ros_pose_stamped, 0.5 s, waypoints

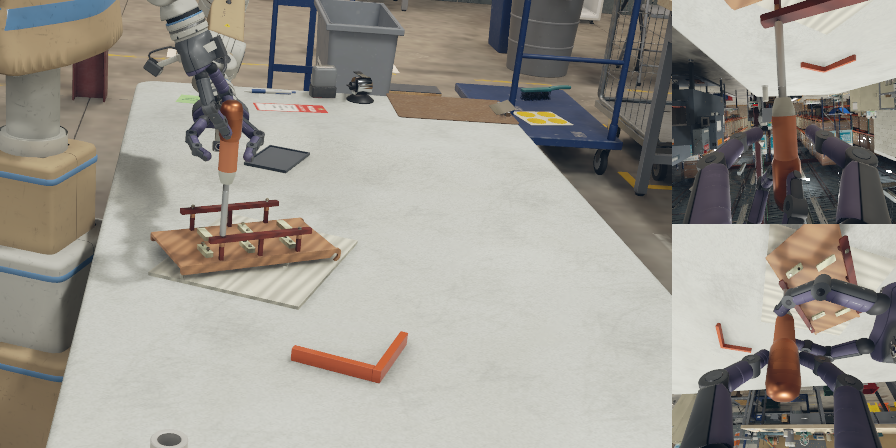R 474 -235 254, 44 6 -89, -13 99 0, 29, tips 0 -23 145, 0 22 145. L 470 -225 205, 44 -84 -31, 89 46 1, 49, tips 0 33 146, 0 -32 147. Base. Camera 1030 -1779 739, -22 91 -36, 96 27 9
right_pose: {position: {x: 0.4738, y: -0.2353, z: 0.2543}, orientation: {x: -0.064, y: 0.971, z: 0.015, w: 0.229}}
right_gripper: {position: 0.0287}
right_thumb: {thumb_x: 0.0000, thumb_y: -0.0230, thumb_z: 0.1450}
right_index: {index_x: 0.0000, index_y: 0.0223, index_z: 0.1453}
left_pose: {position: {x: 0.4697, y: -0.2246, z: 0.2047}, orientation: {x: 0.421, y: 0.691, z: -0.303, w: 0.504}}
left_gripper: {position: 0.0489}
left_thumb: {thumb_x: 0.0000, thumb_y: 0.0330, thumb_z: 0.1461}
left_index: {index_x: 0.0000, index_y: -0.0324, index_z: 0.1467}
base: {forward: 0.0000, left: 0.0000, turn_left: 0.000}

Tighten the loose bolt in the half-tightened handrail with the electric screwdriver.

right_pose: {position: {x: 0.4741, y: -0.2349, z: 0.2539}, orientation: {x: -0.065, y: 0.971, z: 0.015, w: 0.229}}
right_gripper: {position: 0.0140}
right_thumb: {thumb_x: 0.0000, thumb_y: -0.0007, thumb_z: 0.1358}
right_index: {index_x: 0.0000, index_y: -0.0098, index_z: 0.1303}
left_pose: {position: {x: 0.4731, y: -0.2300, z: 0.2053}, orientation: {x: 0.421, y: 0.690, z: -0.308, w: 0.501}}
left_gripper: {position: 0.0482}
left_thumb: {thumb_x: 0.0000, thumb_y: 0.0323, thumb_z: 0.1461}
left_index: {index_x: 0.0000, index_y: -0.0322, index_z: 0.1467}
base: {forward: -0.0003, left: 0.0007, turn_left: 0.000}
